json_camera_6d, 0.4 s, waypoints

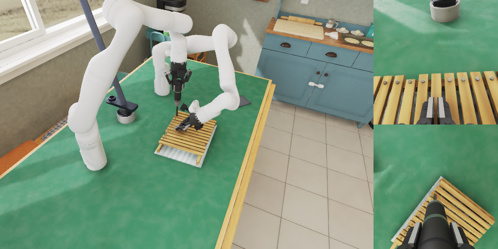R -44 -196 1157, -5 72 69, 95 -18 26, 36. L -38 14 1193, -73 37 57, 32 -55 77, 4. Camera 889, 5 -74 -67
{"right": {"position": [-0.044, -0.196, 1.157], "rotation": [-0.314, -0.669, 0.674, 0.948, -0.183, 0.260], "gripper": 0.036}, "left": {"position": [-0.038, 0.014, 1.193], "rotation": [-0.602, -0.748, -0.280, 0.322, -0.548, 0.772], "gripper": 0.004}}

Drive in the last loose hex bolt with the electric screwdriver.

{"right": {"position": [-0.044, -0.190, 1.162], "rotation": [-0.313, -0.670, 0.674, 0.948, -0.183, 0.258], "gripper": 0.026}, "left": {"position": [-0.039, 0.018, 1.197], "rotation": [-0.605, -0.746, -0.278, 0.321, -0.548, 0.772], "gripper": 0.007}}
